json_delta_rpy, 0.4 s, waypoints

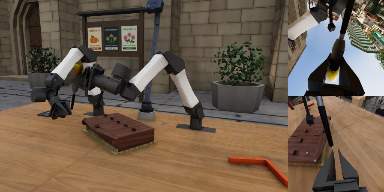R 399 -229 109, 32 79 -52, 94 -35 5, 15. L 417 -164 264, 13 -93 34, 98 8 -17, 29. Camera 1119 433 368, -91 -37 -19, -38 93 1

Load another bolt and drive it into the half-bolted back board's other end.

{"right": {"position": {"x": -35.1, "y": -61.6, "z": -6.8}, "rotation": {"roll": -21.3, "pitch": -17.1, "yaw": 4.8}, "grip": 0.27}, "left": {"position": {"x": -80.5, "y": 20.3, "z": 18.0}, "rotation": {"roll": 6.6, "pitch": -5.7, "yaw": -6.2}, "grip": 0.32}}
